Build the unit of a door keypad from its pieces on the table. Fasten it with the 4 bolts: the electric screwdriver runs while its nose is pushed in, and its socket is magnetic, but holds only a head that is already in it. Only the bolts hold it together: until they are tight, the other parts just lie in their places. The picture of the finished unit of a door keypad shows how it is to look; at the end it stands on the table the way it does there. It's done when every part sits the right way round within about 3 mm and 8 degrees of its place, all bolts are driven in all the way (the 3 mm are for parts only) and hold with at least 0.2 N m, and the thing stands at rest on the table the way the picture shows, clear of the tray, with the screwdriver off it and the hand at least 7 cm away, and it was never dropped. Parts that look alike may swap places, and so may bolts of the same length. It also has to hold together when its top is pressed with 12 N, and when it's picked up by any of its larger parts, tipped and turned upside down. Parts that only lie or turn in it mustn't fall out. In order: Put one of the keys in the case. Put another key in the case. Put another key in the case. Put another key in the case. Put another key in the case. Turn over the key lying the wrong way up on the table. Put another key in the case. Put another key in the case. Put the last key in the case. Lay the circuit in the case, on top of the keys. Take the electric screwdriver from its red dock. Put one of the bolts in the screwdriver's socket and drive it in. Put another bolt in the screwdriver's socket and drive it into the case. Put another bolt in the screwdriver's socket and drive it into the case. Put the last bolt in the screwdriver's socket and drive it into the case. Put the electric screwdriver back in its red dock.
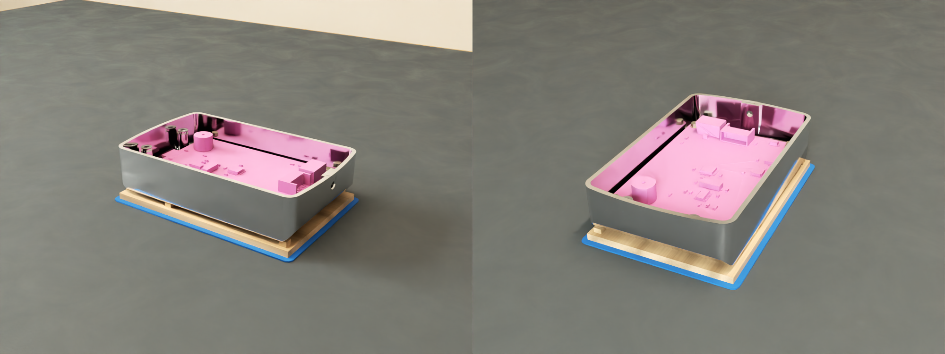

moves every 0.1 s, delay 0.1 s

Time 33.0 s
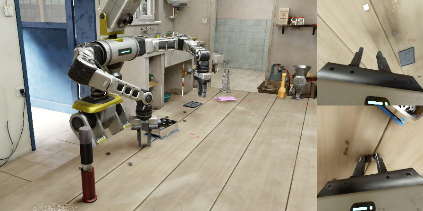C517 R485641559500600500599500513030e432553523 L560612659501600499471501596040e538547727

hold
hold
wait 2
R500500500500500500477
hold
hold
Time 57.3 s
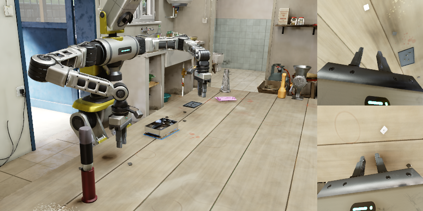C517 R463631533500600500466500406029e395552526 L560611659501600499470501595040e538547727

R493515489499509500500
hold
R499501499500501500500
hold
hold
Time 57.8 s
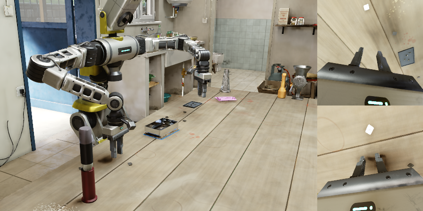C517 R459637528500600500453500412029e394552527 L560612659501600499470501595040e538547727

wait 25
R501500500500501500500
R502500498500509500500
R504500497500518500500
R506500496500526500500
R507500495500531500500
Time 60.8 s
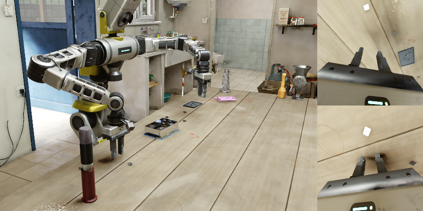C517 R460637527500600500442500419029e394552526 L560612658501600499470501595040e538547727

R506501494500533500500
R506500494500534500500
R507500495500534500500
R507500495500534500500e509499497
R507500494500534500500
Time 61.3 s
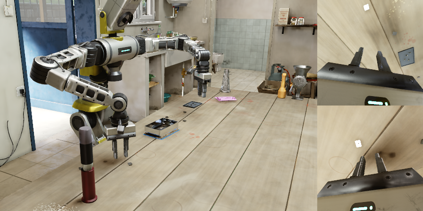C517 R464637524500600500405500468029e398553525 L560612658501600499470501595040e538547727

R507500494500533500500
R506501494500533500500
R507500494500534500500
R507500494500534500500
R506501495500534500500
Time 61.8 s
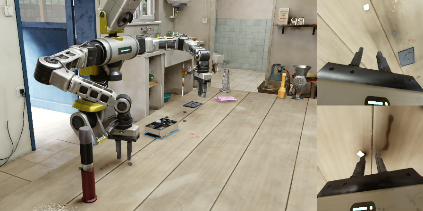C517 R468637520500600500405500531029e401553524 L560612659501600499470501595040e538547727

R506501495500534500500
R507500495500533500500e508499498
R506500495500533500500
R506500495500532500500
R504504496500525500500
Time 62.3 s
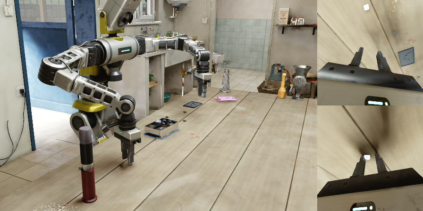C517 R471638518500600500442500582029e405554524 L560612658501600499470501595040e538547727

R503507496500516500500
R502509497500508500500
R501510499
R500507500
hold
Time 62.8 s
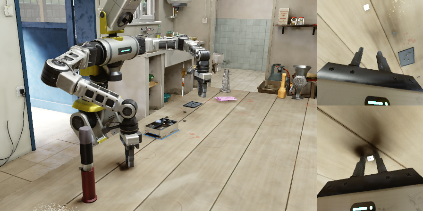C517 R472642516500600500467500594029e408555523 L560612658501600499470501595040e538547727

hold
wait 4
R501500501
R502497502500498500500
R503496502
hold
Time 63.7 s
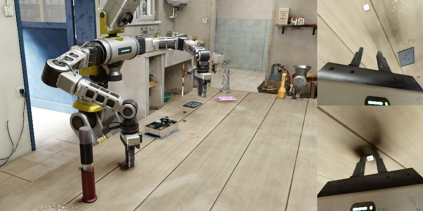C517 R473641516500600500465500594029e408556523 L560612658501600499470501595040e538547727

hold
hold
hold
R500500500500500500477
hold
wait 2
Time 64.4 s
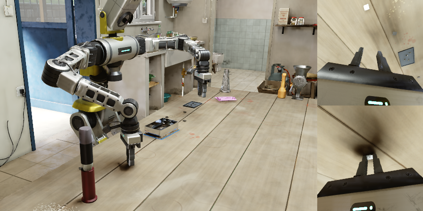C517 R473641516500600500465500594016e408555523 L560612658501600499470501595040e538547727

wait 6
R501495503500496500500
R503484509500487500500
R505475517500478500500
R508471525501472500500
R510474530502469500500
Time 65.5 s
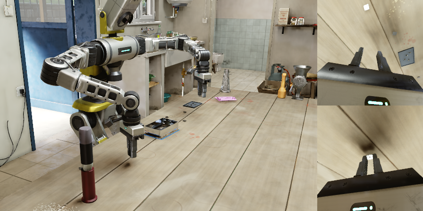C517 R475633522500600500444500583016e407554523 L560612659501600499470501595040e538547727

R512484535502468500500e512495498
R513493538501468500500
R514497542501468500500
R513499541502468500500
R511500534501468500500
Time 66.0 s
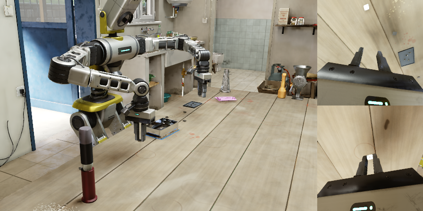C517 R482626542499600502407498535016e414553522 L560612659501600499470501595040e538547727

R509501528501468499500
R508501526501468499500e519499500
R508500526501468499500
R508499526501468499500
R508500526501468499500
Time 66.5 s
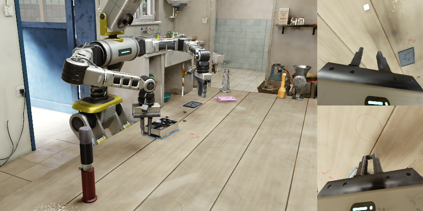C517 R487627558499600503403499475016e426554522 L560612658501600499470501595040e538548727

R508501525501468499500
R509500524501468499500
R508500524501468499500
R508500525501468499500e524498507
R508500525500467499500
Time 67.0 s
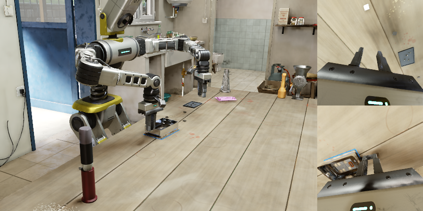C517 R492627572498600503436501423016e438555525 L560612658501600499470501595040e538548727

R508500525500467499500
R508501524501468499500
R509499525501468498500
R509499526500468498500
R509500527500468499500
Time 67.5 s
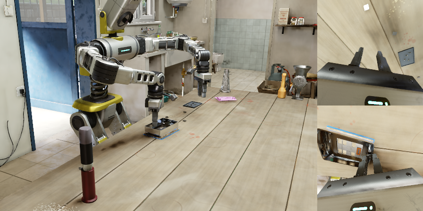C517 R497627586499600503493502400016e451555529 L560612658501600499470501595040e538547727

R510500528500468499500e528498517
R510500528500468499500
R510500527500468499500
R509501525500469499500
R507501521500471498500
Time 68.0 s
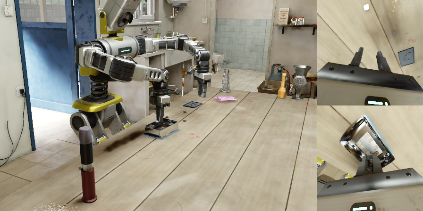C517 R502627601499600501551501414016e466555539 L560612659501600499470501595040e538547727

R506503518500474498500
R507507518500479499500
R506508516500486500500
R503504508500493500500
hold
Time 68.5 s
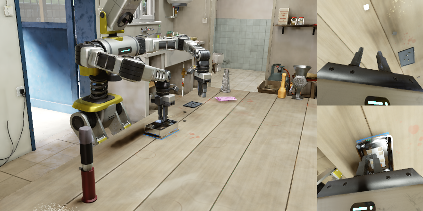C517 R506629610500600500580500440016e474556547 L560612659501600499470501595040e538547727

R500500500
hold
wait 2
R500502500
R499510501503500501500
R499516501505500501500
